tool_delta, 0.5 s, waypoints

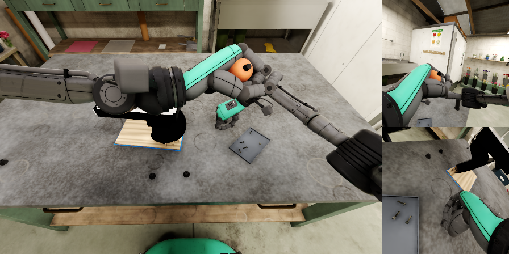R 140 515 422, 4 100 1, -98 4 -19, 0, tips 17 41 106, 20 51 108, 7 44 65, -10 42 57, -21 41 52. L 122 159 197, 88 43 -22, -45 56 -70, 0, tips 36 -64 102, 20 -36 70, 6 -35 70, -9 -31 64, -22 -31 60. Base. Camera 531, 0 77 64, 100 0 0

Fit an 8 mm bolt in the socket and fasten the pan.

R501502488500500506500t501504498i500497498m500500500r500500500l500500500 L525452426518506483500t498498500i502491484m500493487r499488489l499492490 B500500500
